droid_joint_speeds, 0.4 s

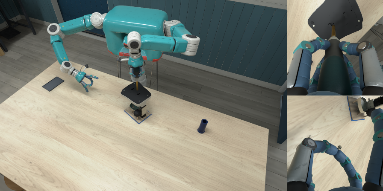R joints 45 75 -72 106 -41 40 168, 378 -223 120, 0 82 -57, 98 12 17, 0, tips 0 -4 111, 75 0 122, 0 6 111, -84 0 118. L joints 96 49 -66 97 -74 100 -40, 439 145 367, -4 0 -100, -34 -94 1, 22, tips 0 17 122, 20 0 123, 0 -18 123, -16 0 123. Torso joints 470. Base. Camera 1212 430 1079, -64 -21 -74, -29 96 -1

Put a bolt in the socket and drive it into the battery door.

[0.00, 0.00, 0.00, 0.00, 0.00, 0.00, 0.00, 1.00, 0.000, 0.014, -0.012, 0.000, 0.000, 0.000, 0.000, -0.016, -0.022, 0.000, 0.000, 0.000, 0.00, -0.10, 0.11, 0.06, 0.07, -0.18, 0.19, 0.94, 0.000, 0.000, 0.000, 0.000, 0.000, 0.000, 0.000, 0.000, 0.000, 0.000, 0.000, 0.000, 0.000, 0.000, 0.000, 0.000]
